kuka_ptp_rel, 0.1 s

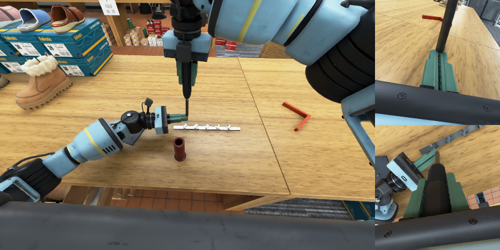R joints 133 3 -84 65 -81 101 74, 553 22 1021, -1 0 -100, -17 -99 0, 27. L joints 71 37 -59 90 -38 34 -91, 551 32 847, 21 -98 -5, -98 -21 0, 2. Torso joints 360. Base. Camera 205 4 1252, 60 3 -80, 5 -100 0

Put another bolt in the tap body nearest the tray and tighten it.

R: PTP_REL {A1 0.11, A2 -0.28, A3 0.02, A4 -0.54, A5 0.02, A6 0.10, A7 -0.23}
R: GRIP(0.0)
L: GRIP(0.0)
